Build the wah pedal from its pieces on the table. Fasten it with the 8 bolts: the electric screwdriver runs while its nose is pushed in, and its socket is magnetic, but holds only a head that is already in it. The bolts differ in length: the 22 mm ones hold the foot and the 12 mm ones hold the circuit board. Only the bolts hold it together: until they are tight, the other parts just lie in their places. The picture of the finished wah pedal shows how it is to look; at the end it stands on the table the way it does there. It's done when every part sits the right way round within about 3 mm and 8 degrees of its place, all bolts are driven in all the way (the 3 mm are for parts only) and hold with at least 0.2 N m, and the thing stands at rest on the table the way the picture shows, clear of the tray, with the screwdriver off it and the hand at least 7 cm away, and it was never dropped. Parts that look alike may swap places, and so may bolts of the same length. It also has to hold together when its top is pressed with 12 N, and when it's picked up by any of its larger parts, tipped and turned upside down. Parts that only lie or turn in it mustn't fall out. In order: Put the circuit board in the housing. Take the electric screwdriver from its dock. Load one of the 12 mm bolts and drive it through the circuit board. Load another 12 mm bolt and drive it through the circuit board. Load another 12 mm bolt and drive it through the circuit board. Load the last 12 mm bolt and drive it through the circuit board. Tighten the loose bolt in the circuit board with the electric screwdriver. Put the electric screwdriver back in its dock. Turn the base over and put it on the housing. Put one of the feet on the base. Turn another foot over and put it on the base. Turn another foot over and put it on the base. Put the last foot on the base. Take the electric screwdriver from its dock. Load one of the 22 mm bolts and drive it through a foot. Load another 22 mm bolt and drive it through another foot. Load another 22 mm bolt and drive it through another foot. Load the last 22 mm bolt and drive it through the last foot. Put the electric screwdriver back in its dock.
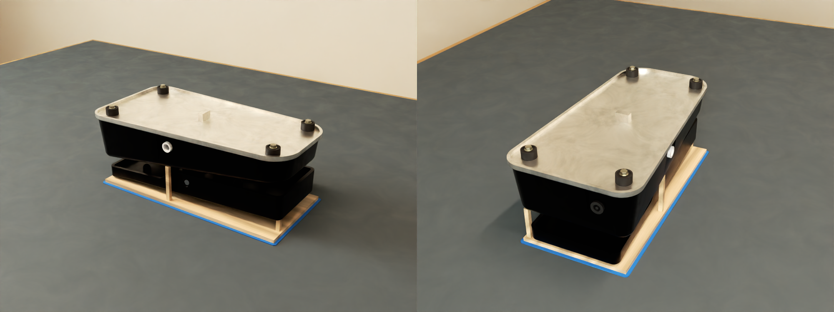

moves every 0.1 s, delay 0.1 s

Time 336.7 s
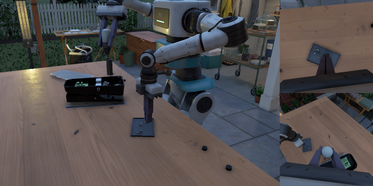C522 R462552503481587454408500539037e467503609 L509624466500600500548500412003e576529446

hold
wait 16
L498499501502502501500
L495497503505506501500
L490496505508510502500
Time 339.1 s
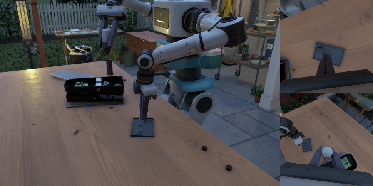C522 R462552503481587454408500539037e467503609 L502621470495599516528517405003e575529446

L474487518516522514500
L475487519515521517500
L476486519515521518500
L475486519514520520500
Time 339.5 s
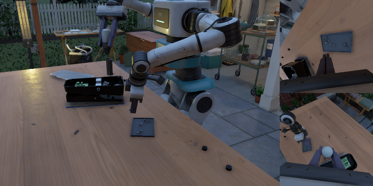C522 R462552503481587454408500539037e467503609 L490615478485588546486544411003e570530446

L475487519513519522500
L477486520513517523500
L478485520512516524500e489506501
L478484521511514526500
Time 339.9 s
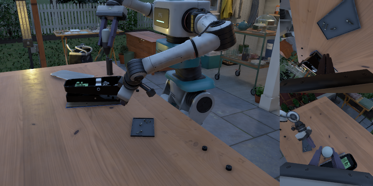C522 R462552503481587454408500539037e467503609 L481610486476572565453550428003e566533446

L479483522510512527500
R500497501500499501500 L481484524509510528500
R500495501500499502500 L482484524509508529500
R500496500 L484485524508506528500
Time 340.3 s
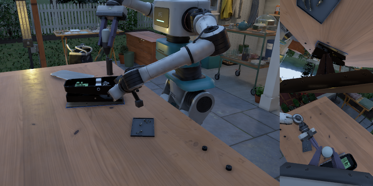C522 R462552503481587454408500538037e466503609 L472603495466549580423535446003e562537447

L485485522506504526500
R500501499500500499500 L488486521505502523500
R501502499 L492488518504500519500
R501501499500501499500 L496493510502500511500
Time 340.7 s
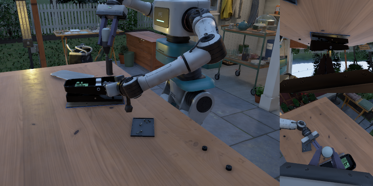C522 R462552503481587454407499538037e467503609 L465596506456523587411505454003e561545448

hold
L500500500
L500501500500500500500
hold
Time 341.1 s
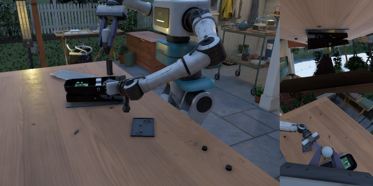C522 R462552503481587454408500539037e467503608 L464594508455519587411499454003e561546449

hold
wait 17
R500500500
R500502501
R501505501
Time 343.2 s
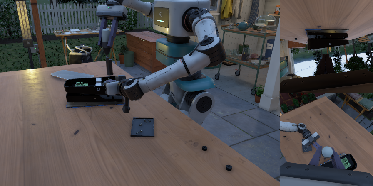C522 R462552503481587454408500539037e467503608 L464595508455519587411499454003e561546449

R501508502
R501509502
R501507501
R500505500 L500499500
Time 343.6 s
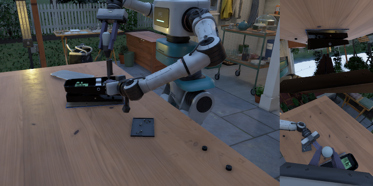C522 R463556503481587454408500539037e466504609 L464595508455519587411499454003e561546449

R500505500
R500505500
R500505501
R500504501
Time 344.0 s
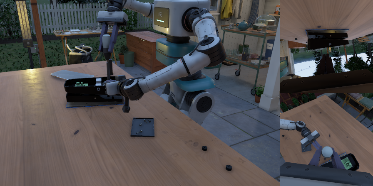C522 R463558503481587454408500539037e465506609 L464595508455520587411499454003e561546449

R500504501
hold
R500503500
hold
R501503500
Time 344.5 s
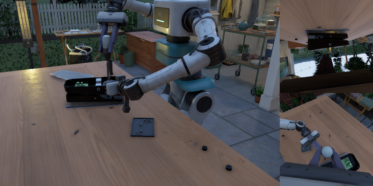C522 R463559503481587454408500539037e465506609 L464595508455520587411499454003e561546449

hold
R501503501
R501504501 L500497501503500502500
L500498501507500504500
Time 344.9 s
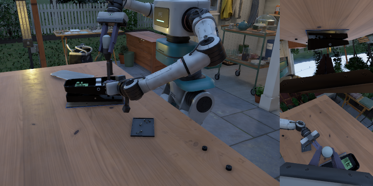C522 R463559503481586454408500539037e465506609 L464595508455520587411499454002e561546449

R501505500 L500498502511500506500e494512503
R501506500 L500497502513500506500
L499496501511500506500
R500503500
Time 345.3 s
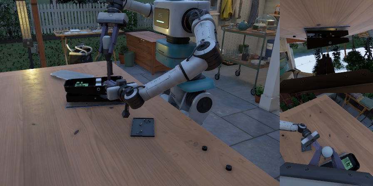C522 R463560503481587454408500539037e465507609 L464595508454505589411500454003e558551450

R500504500
hold
R500503500
R500499501
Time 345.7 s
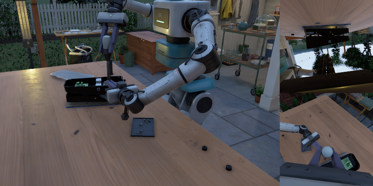C522 R463559503481587454408500539037e465507609 L464595508454500589411499454003e557552451

R500496501
hold
hold
hold
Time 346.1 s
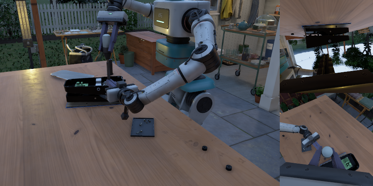C522 R463558503481587454408500539037e466506609 L464594508454500589411499454002e557552451

hold
hold
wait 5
L500500500501500500514
L500500500501500500508
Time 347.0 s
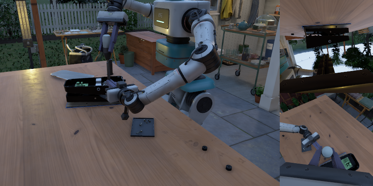C522 R463558503481587454408500539037e466506609 L464594508454500589411499454002e558552451

hold
hold
L501499500
R500498500 L501500498
